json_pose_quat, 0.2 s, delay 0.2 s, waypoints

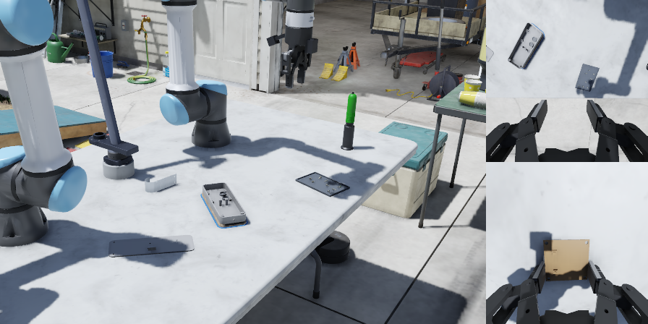R 270 -767 20, 0 0 -100, -99 14 0, 61. L 516 217 360, 0 0 -100, 0 100 0, 63. Camera 1243 -1134 758, -51 76 -40, 83 56 2
{"right": {"position": [0.270, -0.767, 0.020], "rotation": [0.000, -0.655, 0.756, 0.001], "gripper": 0.061}, "left": {"position": [0.516, 0.217, 0.360], "rotation": [0.002, 0.001, -1.000, 0.002], "gripper": 0.063}}

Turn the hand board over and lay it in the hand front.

{"right": {"position": [0.276, -0.744, 0.055], "rotation": [0.039, -0.675, 0.736, 0.038], "gripper": 0.051}, "left": {"position": [0.499, 0.171, 0.361], "rotation": [0.017, 0.049, -0.995, 0.082], "gripper": 0.023}}
